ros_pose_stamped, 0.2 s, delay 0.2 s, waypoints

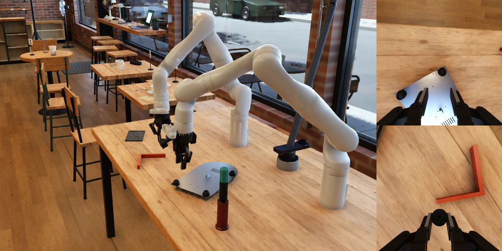R 475 -371 858, 0 9 -100, 82 -57 -5, 27. L 549 -12 902, 0 -15 -99, 0 -99 15, 42. Camera 1146 1254 1576, -42 -84 -35, -90 44 0
right_pose: {position: {x: 0.4746, y: -0.3710, z: 0.8580}, orientation: {x: -0.886, y: -0.462, z: -0.022, w: 0.038}}
right_gripper: {position: 0.0267}
left_pose: {position: {x: 0.5485, y: -0.0124, z: 0.9016}, orientation: {x: 0.997, y: 0.002, z: -0.001, w: 0.073}}
left_gripper: {position: 0.0418}

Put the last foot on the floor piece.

right_pose: {position: {x: 0.4744, y: -0.3264, z: 0.9180}, orientation: {x: -0.954, y: -0.277, z: -0.040, w: 0.110}}
right_gripper: {position: 0.0000}
left_pose: {position: {x: 0.5170, y: 0.0589, z: 0.9916}, orientation: {x: 0.946, y: -0.001, z: -0.004, w: 0.324}}
